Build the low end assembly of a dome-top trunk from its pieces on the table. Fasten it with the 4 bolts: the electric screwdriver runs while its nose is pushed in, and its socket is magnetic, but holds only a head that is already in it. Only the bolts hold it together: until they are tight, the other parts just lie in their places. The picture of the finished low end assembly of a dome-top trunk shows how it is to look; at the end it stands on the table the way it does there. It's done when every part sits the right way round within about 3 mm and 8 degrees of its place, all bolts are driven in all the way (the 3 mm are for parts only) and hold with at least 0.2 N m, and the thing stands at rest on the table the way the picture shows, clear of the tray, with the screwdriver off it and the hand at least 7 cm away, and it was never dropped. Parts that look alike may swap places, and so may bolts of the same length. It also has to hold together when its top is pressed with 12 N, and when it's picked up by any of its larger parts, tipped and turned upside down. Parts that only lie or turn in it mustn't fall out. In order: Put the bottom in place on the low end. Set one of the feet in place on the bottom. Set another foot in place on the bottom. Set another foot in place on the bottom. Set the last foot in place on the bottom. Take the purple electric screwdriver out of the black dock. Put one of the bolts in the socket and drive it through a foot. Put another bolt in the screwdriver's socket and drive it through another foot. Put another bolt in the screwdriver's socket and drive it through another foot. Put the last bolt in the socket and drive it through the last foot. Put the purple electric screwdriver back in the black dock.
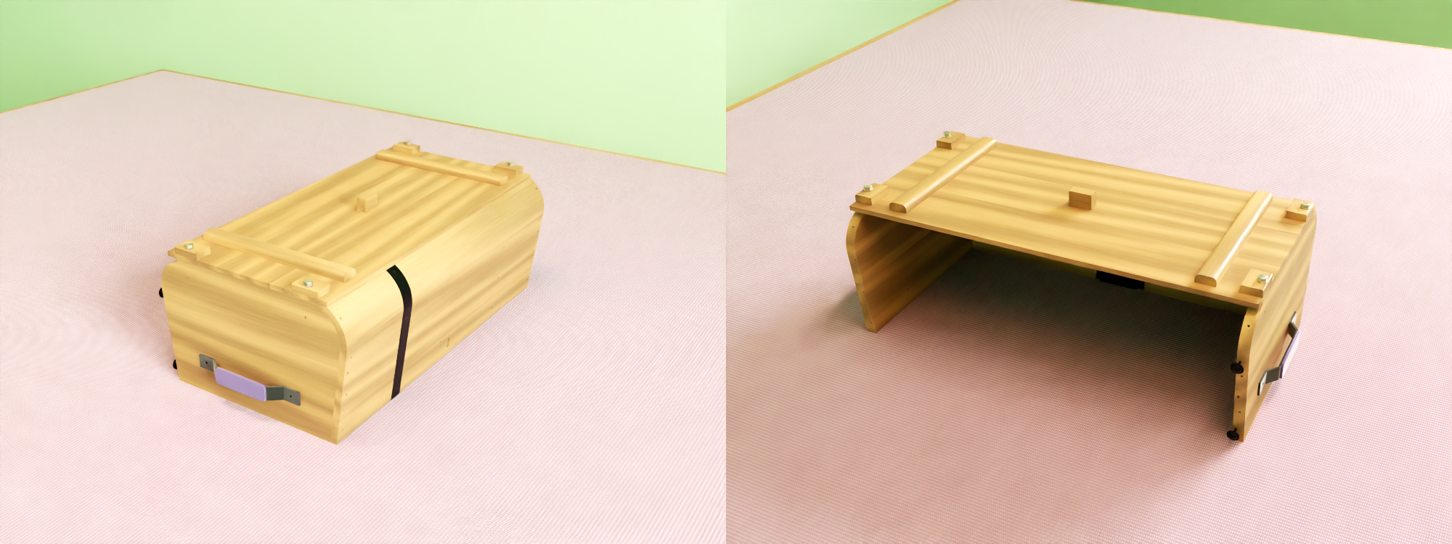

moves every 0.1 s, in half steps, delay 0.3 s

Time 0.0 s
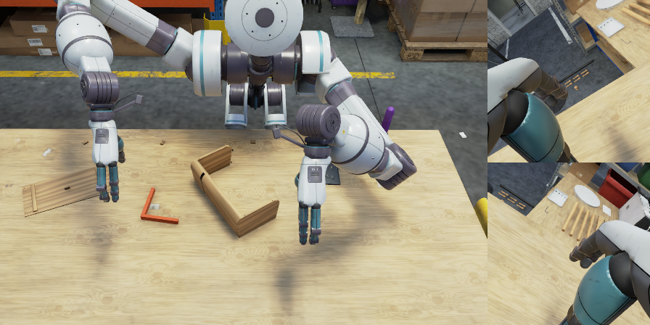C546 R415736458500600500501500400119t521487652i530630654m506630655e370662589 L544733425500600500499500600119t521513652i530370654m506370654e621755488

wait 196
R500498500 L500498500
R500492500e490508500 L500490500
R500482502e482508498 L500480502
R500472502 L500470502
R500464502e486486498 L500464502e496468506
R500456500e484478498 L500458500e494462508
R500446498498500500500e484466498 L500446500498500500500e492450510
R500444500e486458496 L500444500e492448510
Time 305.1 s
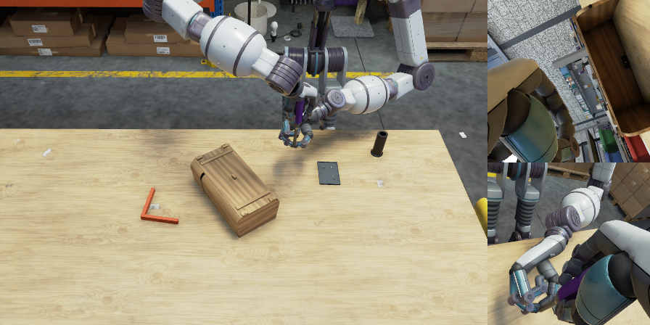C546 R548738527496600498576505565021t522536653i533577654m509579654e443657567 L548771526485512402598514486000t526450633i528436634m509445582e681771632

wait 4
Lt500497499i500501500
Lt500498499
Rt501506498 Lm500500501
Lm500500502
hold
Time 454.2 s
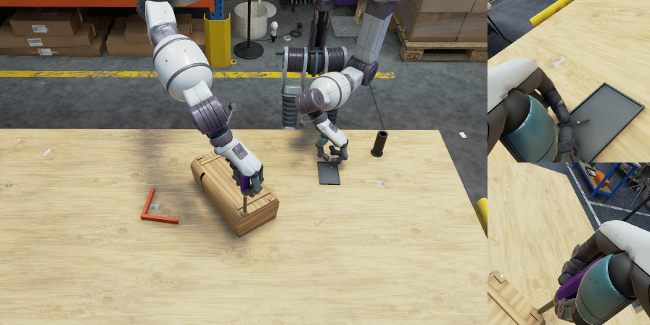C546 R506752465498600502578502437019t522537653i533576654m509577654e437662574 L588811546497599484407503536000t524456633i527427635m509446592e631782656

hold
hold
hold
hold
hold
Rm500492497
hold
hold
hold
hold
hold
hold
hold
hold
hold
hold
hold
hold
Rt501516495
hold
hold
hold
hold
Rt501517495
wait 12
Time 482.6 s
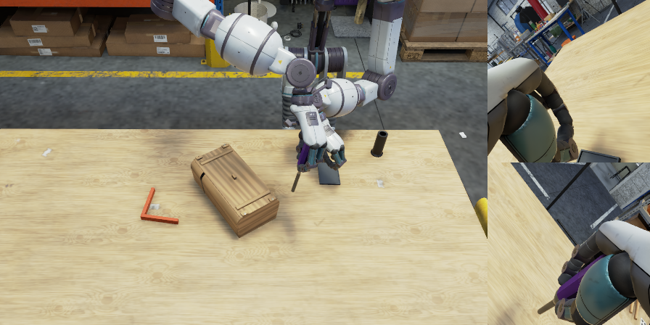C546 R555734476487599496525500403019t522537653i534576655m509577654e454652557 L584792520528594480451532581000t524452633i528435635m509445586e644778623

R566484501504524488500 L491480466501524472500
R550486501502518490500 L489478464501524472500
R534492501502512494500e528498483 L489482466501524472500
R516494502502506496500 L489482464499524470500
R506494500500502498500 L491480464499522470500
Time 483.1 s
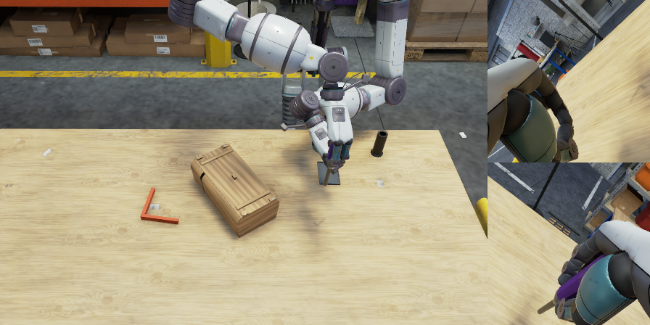C546 R572730476498600502505502400019t522537653i534576655m509577654e467652548 L583786511544586473477540589000t524452633i528435635m509445586e648773610

L489480464499522470500
L489482464501520470500e513474452
L489480464499520468500
L489480464499520468500
L491484466501518468500
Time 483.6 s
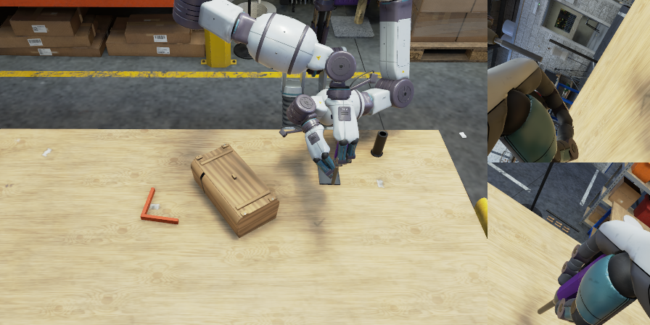C546 R574729476500600502502503400019t522537653i534576655m509577654e469652547 L580781501560571463507541591000t524452633i528435635m509445586e651768598

R500498502 L491482466499518468500
L493482466499516466500
L493484466499516466500
L491484466499516466500e507472460
L491484466499514466500
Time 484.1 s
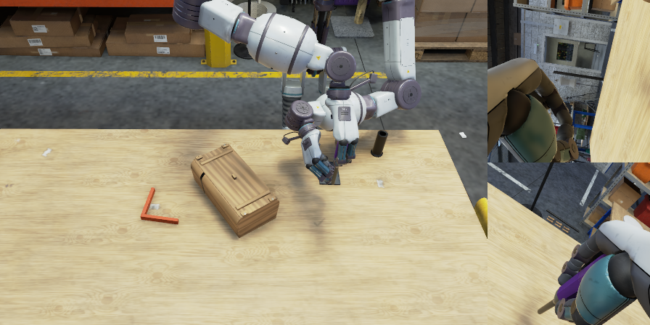C546 R574729476500600502502502400019t522537653i534576655m509577654e469651547 L579775491572551452533536587000t524452633i528435635m509445586e653761587

L491484464497514466500
L493484466497514466500
L495486468499512468500
L493488472499510472500
L494490480500508480500e504480478
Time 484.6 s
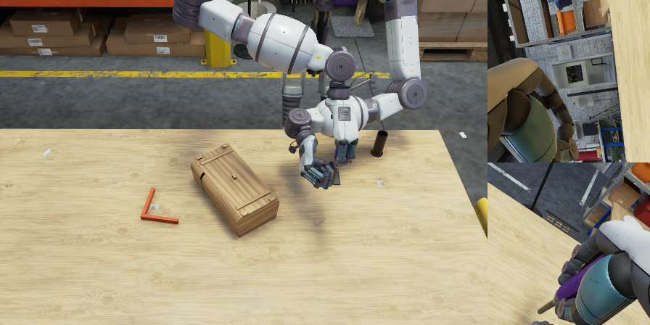C546 R574729476500600502502502400019t522537653i534576655m509577654e469651547 L577770481578523441555521581000t524452633i528435635m509445586e654755578

L496492488500506488500
L500496494500502494500
hold
hold
L500498500
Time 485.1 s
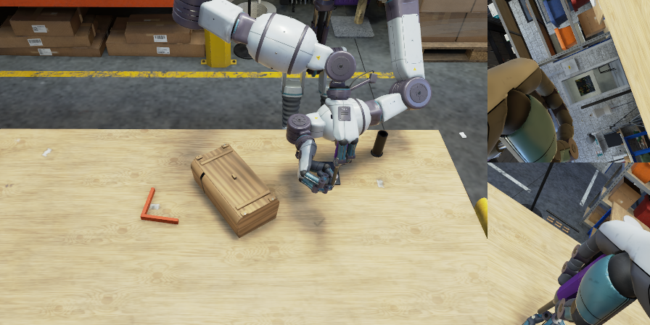C546 R574729476500600502502502400019t522537653i534576655m509577654e469651547 L576767477577512438561514578000t524452633i528435635m509445586e655750574

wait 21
Ri498492497
hold
hold
Rt501516496
hold
hold
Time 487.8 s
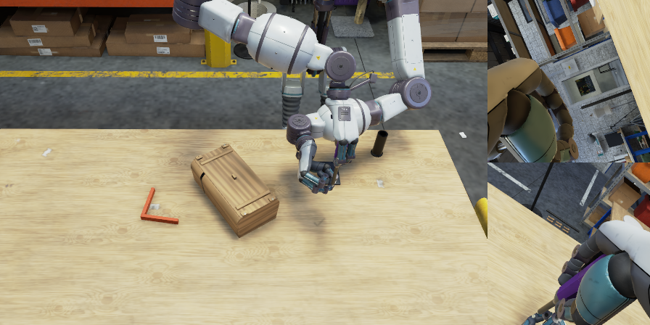C546 R574729476500600502502502400019t522537653i533576654m509577654e469652547 L576767477577512438561514578000t524452633i528435635m509445586e655750574

Rt501517495
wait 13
Rt501516495
hold
hold
hold
hold
R502500504
R504502508
R504504512
R504502512
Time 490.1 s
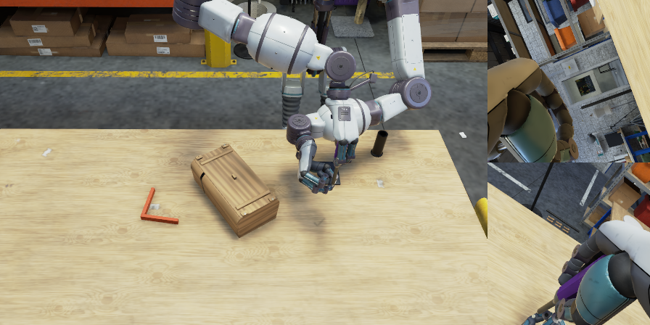C546 R574729476500600502502502400019t522537653i533576654m509577654e469652547 L576767477577512438561514578000t524452633i528435635m509445586e655750574

R502504510
R502506506
R500508502
R500504500
R500504498 L500498500
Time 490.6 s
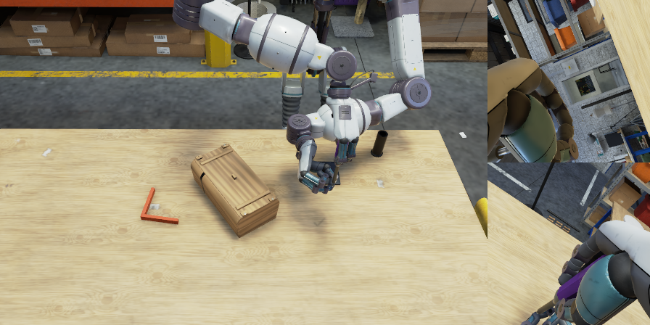C546 R575731479500600502502502400019t522537653i533576654m509577654e469653547 L576767477577512438561514578000t524452633i528435635m509445586e655750574

R500504498 L500498500
R500504498
R498502498
R498502498
R498504498
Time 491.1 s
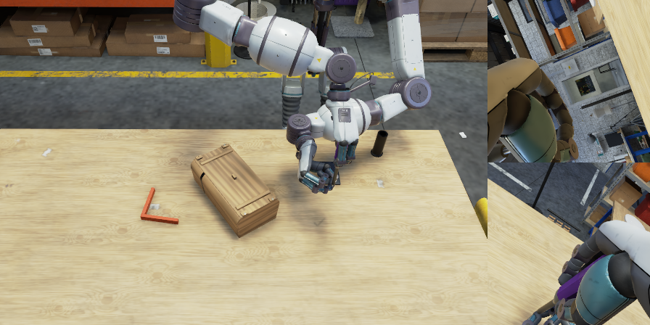C546 R575733478500600502502502400019t522537653i533576654m509577654e469654547 L576767477577512438561514578000t524452633i528435635m509445586e655750573

R500504500
Re502494500
hold
hold
hold
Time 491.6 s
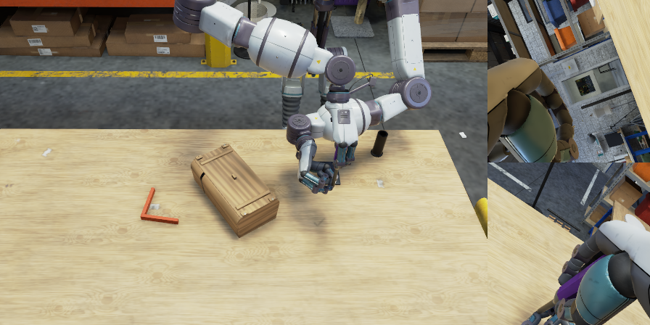C546 R575734478500600502502502400019t522537653i533576654m509577654e469654547 L576767477577512438561514578000t524452633i528435635m509445586e655750574

Rt501516496i499493498
R500500500t500513496i499494498m500494498 Lt500497499i500503499m500500499
R500502502t500512497m500495498 Lm500500497
R500504502t500511498i499495499
R500504502t500510498i499496499m500496499 Li501503498m500500497
R500506500
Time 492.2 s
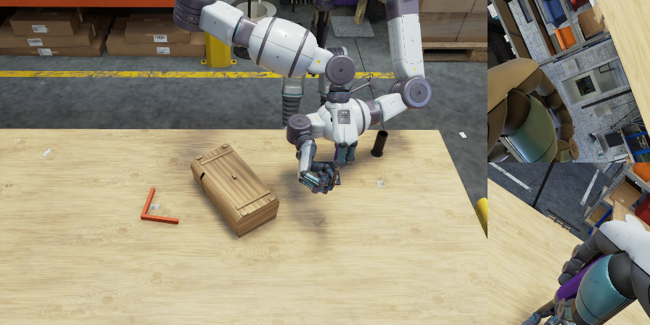C546 R575734478500600502502502400019t522537653i533576654m509577654e469653547 L576767477577512438561514578000t524452633i528435636m509445585e655750574

R502508500t500509498
Rt501509498i499496499
R500508502
R498510502i499497499 Lt499496498
R500510502m500496499
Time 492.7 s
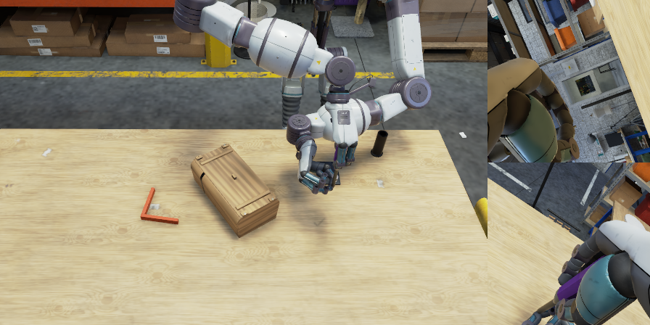C546 R575735478500600502502502400020t522537654i533577654m509578654e470654547 L576768477577512438561514578000t525452633i528435636m509445582e655750574

R500510502
Lm500500499
hold
Lt497496498
Lt497497498m500499499
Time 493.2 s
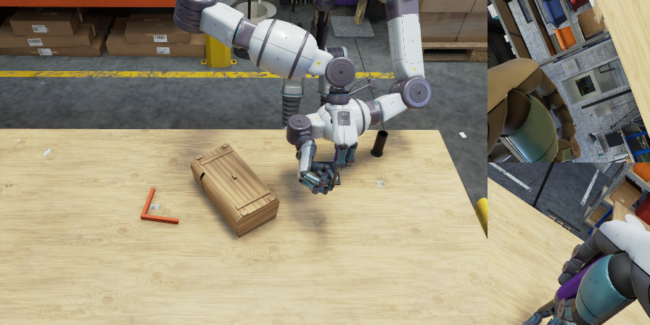C546 R575735478500600502502502400020t522537654i533577654m509578654e470655547 L576768477577512438561514578000t527451633i528435635m509445582e655750574

hold
R500502502
R500498500 Lm500500501
R500494500
R500492502 Lt497497499i500504498m500500499
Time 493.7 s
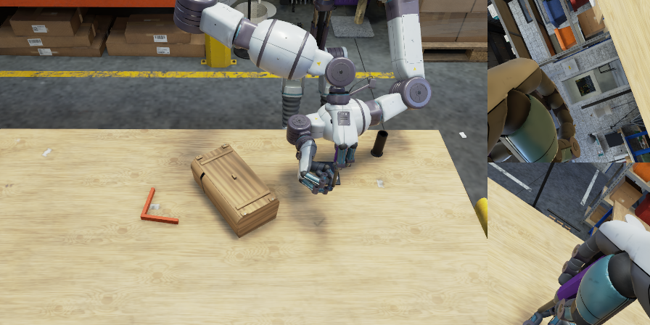C546 R575735478500600502502502400020t522537654i533577654m509578655e470654547 L576768477577512438561514578000t526451633i528435636m509444581e655750574

R500494502 Lt498498499m500500499
Lt499498499m500501500
Li501503498
Lm500500501
Lt500498499
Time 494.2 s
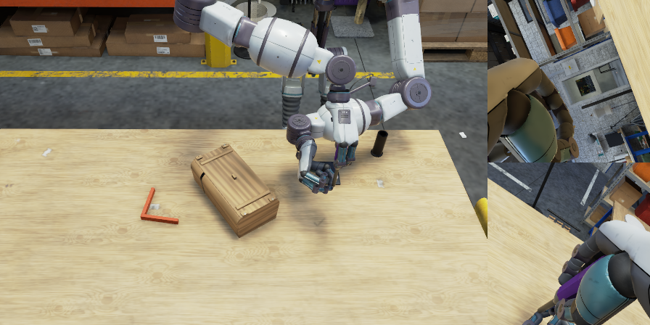C546 R575734478500600502502502400020t522537654i533577654m509578655e469654547 L576767477577512438561514578000t525451632i528436636m509445581e655750573

Rt501508498
R500498500500496500500t501511497i499495499m500495498 Lm500500501
R500498500500480500500t501512497m500494498 Lm500500502
R500498500500466500500e478496512
R498498502500460500500
R498498502500460498500i499494498 Lm500501501
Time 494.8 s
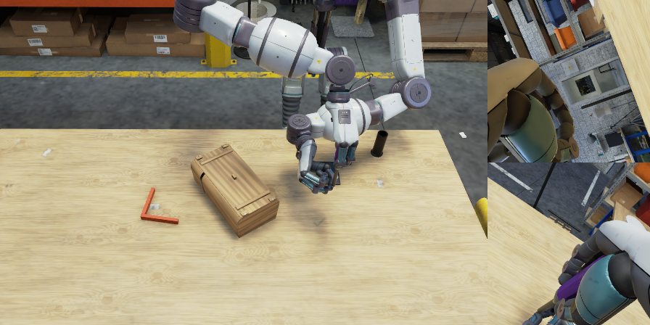C546 R576734478499600502511502401020t522537654i533577655m509578655e469654547 L576767477577512438561514578000t525451632i528436636m509445583e655750574

R498498502500460498500e478496514
R500498500500460498500
R502498500500458500500t500512497
R500498502502458500500
R498498500502460498500
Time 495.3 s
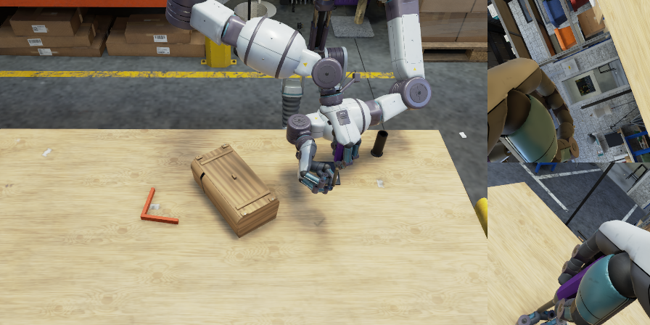C546 R575734478498600501542502409020t523537654i533577654m509577655e463653551 L576767477577512438561514578000t525450632i528436636m509446584e655750573

R498498500502460498500
R498498500500460498500e496502504
R500498502500460500500
R500498500500460500500 Lt500498500
R500500502502460500500
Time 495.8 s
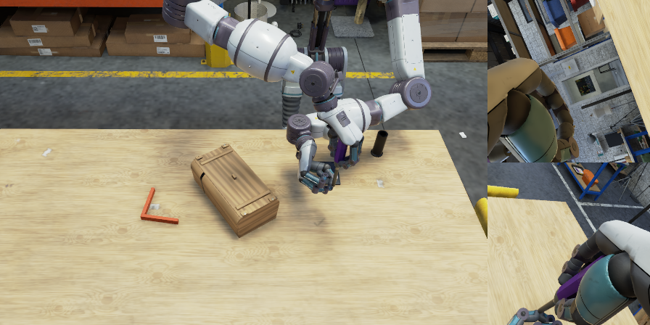C546 R575734478498600501574502433020t522537654i533577654m509577655e461654552 L576767477577512438561514578000t525450632i528436636m509446584e655750574

R498500500502460500500
R498498500502466500500
R500500500500490500500e502504498
R500502500500510500500
R502500502500512500500
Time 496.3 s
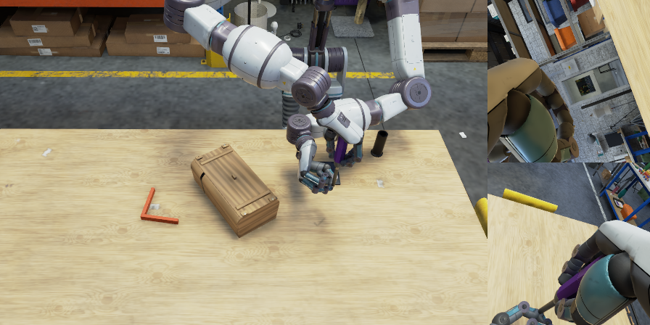C546 R575734479497600501591503459020t522537654i533577654m509578655e461659552 L576767477577512438561514578000t525450632i528436636m509446584e655750574

hold
hold
hold
hold
hold
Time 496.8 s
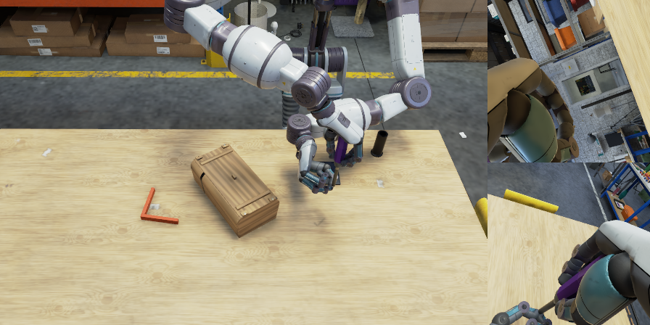C546 R575734479498600501589502455019t522537654i533577654m509578655e461658552 L576767477577512438561514578000t525450632i528436636m509446584e655750574

hold
Lm500499498
Li500502498
Lt500499500
Li500502499
Lm500501501
Li500502499m500501502
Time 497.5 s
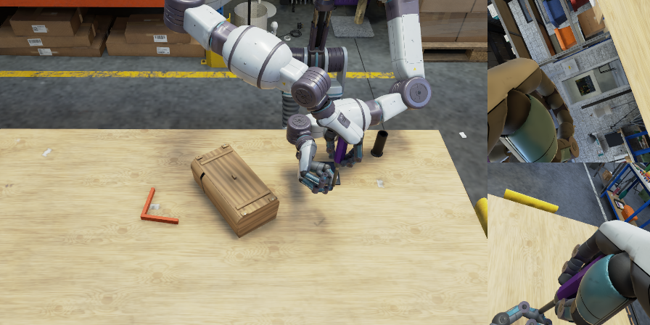C546 R575734479498600501589502455019t522537654i533577654m509578655e461658552 L576767477577512438561514578000t525450632i528435636m509445582e655750574

R500492500t501516495i499493498m500492497
R500484500t501517495 Lm500500502
R500474498
R502470498i498492498
R504470496e504482498 Lm500500501
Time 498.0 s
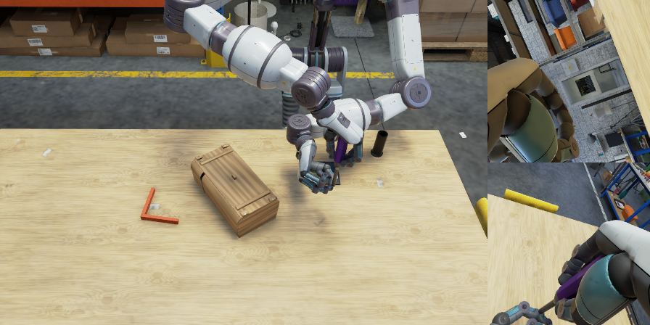C546 R575732479498600501589503455019t522538653i534577654m509578655e461657552 L576767477577512438561514578000t525450633i528435636m509446585e655750573

R506474494
R504482494
hold
Lt499500500
hold
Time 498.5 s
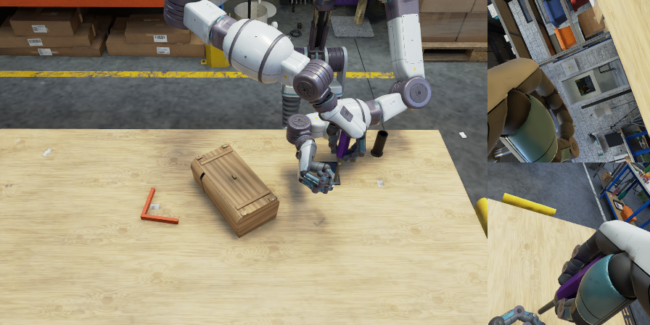C546 R576727478498600501589503455019t522537653i533577655m509577655e462654551 L576767477577512438561514578000t525450633i528435636m509446586e655750573

L500500500
R500498500
Lt500499500
hold
hold
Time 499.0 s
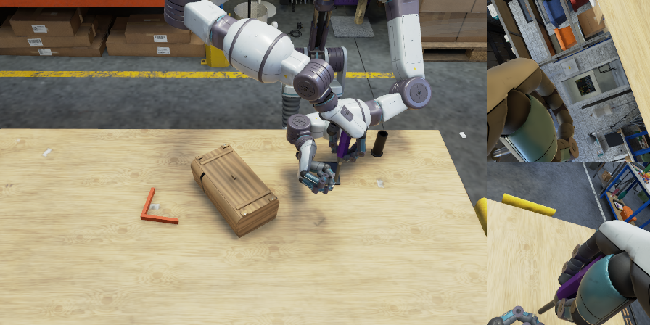C546 R576727477498600501589503455019t522537653i533577655m509577655e462654551 L576767477577512438561514578000t525451633i528435636m509446586e655750573

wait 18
Li500501499
Rm500492496
hold
hold
Rt501516496m500492497
hold
hold
Rt501516495
hold
R500504502
R498508504
R498510506
R498508506
R498508506
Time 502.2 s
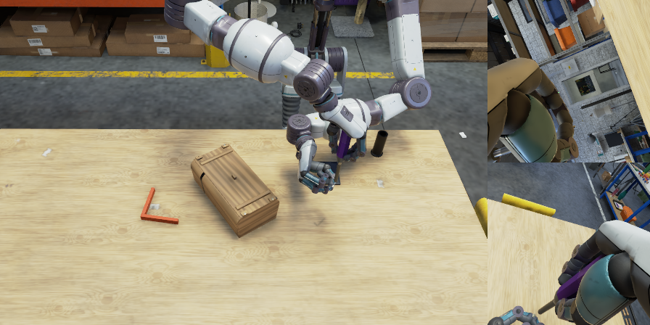C546 R576728477497600501589503455019t522537653i533577655m509578654e461655551 L576767477577512438561514578000t525450633i528435636m509446586e655750574

R498510504
R498510504
R500510504
R500508502
R500506498
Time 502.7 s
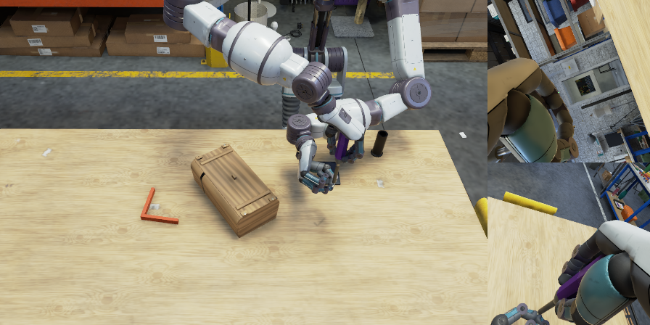C546 R575731479498600501589503455019t522537653i533577655m509578654e461656552 L576767477577512438561514578000t525450633i528435636m509446586e655750573

R500504498
R502504498
hold
R500502498
R500502498
